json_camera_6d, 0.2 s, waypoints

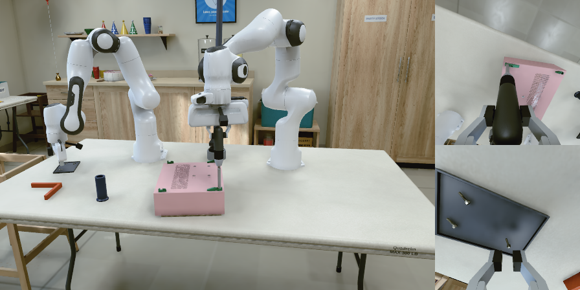R -762 84 1718, 1 96 29, 52 24 -82, 14. L 3 -35 1192, 2 96 27, -98 7 -17, 32. Camera 617, -1 -96 -29
{"right": {"position": [-0.762, 0.084, 1.718], "rotation": [0.854, -0.163, 0.493, 0.520, 0.243, -0.819], "gripper": 0.014}, "left": {"position": [0.003, -0.035, 1.192], "rotation": [0.178, 0.259, -0.949, -0.984, 0.069, -0.166], "gripper": 0.032}}

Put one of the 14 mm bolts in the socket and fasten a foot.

{"right": {"position": [-0.762, 0.084, 1.718], "rotation": [0.854, -0.163, 0.493, 0.520, 0.243, -0.819], "gripper": 0.013}, "left": {"position": [0.004, -0.031, 1.193], "rotation": [0.179, 0.260, -0.949, -0.984, 0.069, -0.166], "gripper": 0.000}}
